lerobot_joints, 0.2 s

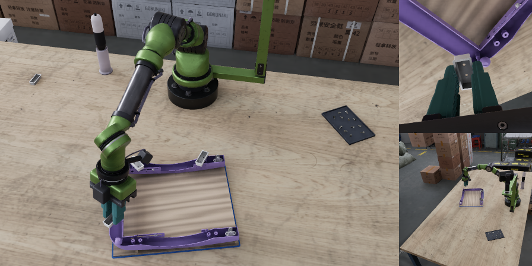R joints 1 49 -9 61 -17 72 -3, 584 -70 109, 16 -8 -98, 42 91 -1, 20. Camera 1114 230 961, -69 -13 -71, -18 98 0
{"j1.pos": 0.5, "j2.pos": 48.9, "j3.pos": -9.4, "j4.pos": 60.7, "j5.pos": -16.5, "j6.pos": 72.2, "j7.pos": -2.8, "grip.pos": 21}

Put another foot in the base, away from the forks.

{"j1.pos": -1.5, "j2.pos": 54.4, "j3.pos": -8.3, "j4.pos": 52.3, "j5.pos": -17.9, "j6.pos": 75.6, "j7.pos": -4.9, "grip.pos": 0}
